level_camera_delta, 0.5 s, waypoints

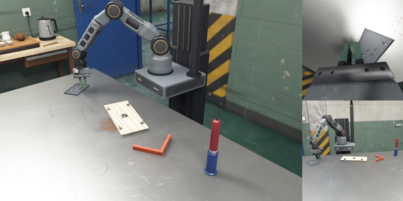R -423 667 1478, 5 97 -22, -98 0 -21, 11. Base. Camera 1477, -1 47 88, 100 2 0

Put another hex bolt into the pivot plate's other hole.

R456504551496573501500 B500500501
